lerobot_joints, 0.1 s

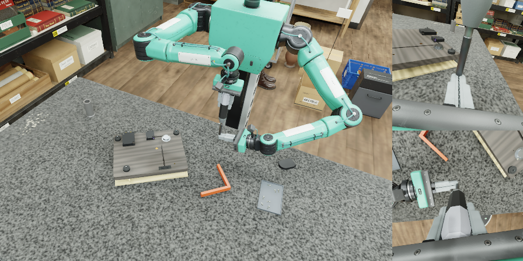R joints 90 11 -81 101 91 -99 86, 488 60 1054, 0 0 -100, 9 -100 0, 32. L joints 40 50 -68 104 138 -38 89, 491 71 877, 0 -98 -22, -100 0 0, 1. Torso joints 645. Base. Camera 1359 272 1751, -67 -25 -69, -40 91 6
{"right_j1.pos": 90.0, "right_j2.pos": 11.0, "right_j3.pos": -81.2, "right_j4.pos": 101.4, "right_j5.pos": 91.4, "right_j6.pos": -98.6, "right_j7.pos": 85.7, "right_grip.pos": 29, "left_j1.pos": 39.9, "left_j2.pos": 50.0, "left_j3.pos": -68.4, "left_j4.pos": 104.3, "left_j5.pos": 138.0, "left_j6.pos": -38.1, "left_j7.pos": 89.3, "left_grip.pos": 1, "t1.pos": 645.5, "forward.pos": 0.0, "left.pos": 0.0, "turn_left.pos": 0.0}

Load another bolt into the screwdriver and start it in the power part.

{"right_j1.pos": 90.0, "right_j2.pos": 11.1, "right_j3.pos": -81.1, "right_j4.pos": 101.5, "right_j5.pos": 91.5, "right_j6.pos": -98.5, "right_j7.pos": 85.7, "right_grip.pos": 20, "left_j1.pos": 39.8, "left_j2.pos": 50.0, "left_j3.pos": -68.3, "left_j4.pos": 104.3, "left_j5.pos": 138.1, "left_j6.pos": -38.1, "left_j7.pos": 89.2, "left_grip.pos": 0, "t1.pos": 645.6, "forward.pos": 0.0, "left.pos": 0.1, "turn_left.pos": 0.0}
